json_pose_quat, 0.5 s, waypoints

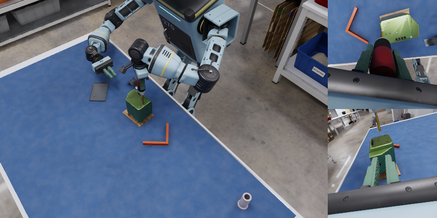R 502 -48 176, -4 99 -12, 100 4 0, 14. L 487 205 310, 0 0 -100, -34 -94 -1, 37. Base. Camera 1017 1021 1329, -40 -48 -78, -78 63 1
{"right": {"position": [0.502, -0.048, 0.176], "rotation": [0.478, -0.518, -0.538, -0.461], "gripper": 0.014}, "left": {"position": [0.487, 0.205, 0.310], "rotation": [0.003, -0.985, 0.174, -0.002], "gripper": 0.037}, "base": [0.000, 0.000, 0.000]}

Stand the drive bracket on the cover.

{"right": {"position": [0.502, -0.048, 0.192], "rotation": [0.478, -0.518, -0.538, -0.462]}, "left": {"position": [0.486, 0.204, 0.319], "gripper": 0.027}}
